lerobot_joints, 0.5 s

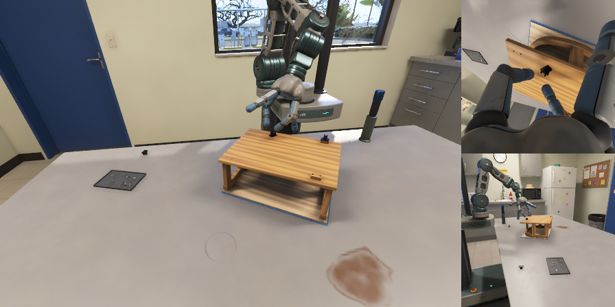R joints 83 -100 8 124 37 36 -37, 437 -238 177, 23 -44 -87, 88 47 -1, 28, tips 0 -23 157, 124 0 138, 0 24 158, -124 0 138. Torso joints 551. Base. Camera 1072 -433 448, -86 7 -51, 10 99 -4
{"j1.pos": 83.4, "j2.pos": -99.9, "j3.pos": 7.7, "j4.pos": 124.0, "j5.pos": 36.5, "j6.pos": 35.9, "j7.pos": -37.1, "grip.pos": 17, "thumb_x.pos": 0.0, "thumb_y.pos": -23.4, "thumb_z.pos": 157.4, "index_x.pos": 124.1, "index_y.pos": 0.0, "index_z.pos": 138.0, "middle_x.pos": 0.0, "middle_y.pos": 23.6, "middle_z.pos": 157.7, "ring_x.pos": -123.7, "ring_y.pos": 0.0, "ring_z.pos": 138.4, "t1.pos": 551.0, "forward.pos": 0.0, "left.pos": 0.0, "turn_left.pos": 0.0}

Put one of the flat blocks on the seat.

{"j1.pos": 84.9, "j2.pos": -78.6, "j3.pos": 12.5, "j4.pos": 107.1, "j5.pos": 10.4, "j6.pos": 56.5, "j7.pos": -43.7, "grip.pos": 17, "thumb_x.pos": 0.0, "thumb_y.pos": -23.9, "thumb_z.pos": 157.4, "index_x.pos": 124.1, "index_y.pos": 0.0, "index_z.pos": 138.1, "middle_x.pos": 0.0, "middle_y.pos": 23.7, "middle_z.pos": 157.7, "ring_x.pos": -123.9, "ring_y.pos": 0.0, "ring_z.pos": 138.2, "t1.pos": 551.1, "forward.pos": -0.2, "left.pos": 0.0, "turn_left.pos": 0.0}
